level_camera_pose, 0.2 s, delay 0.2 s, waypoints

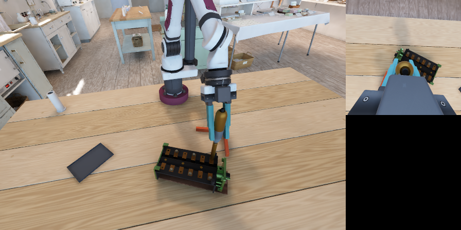R 112 333 287, 6 89 -45, -99 0 -12, 30. Camera 539, -3 66 75, 100 4 0
R528583322506589455401500488030

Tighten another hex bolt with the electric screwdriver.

R523578323506589455401500488000
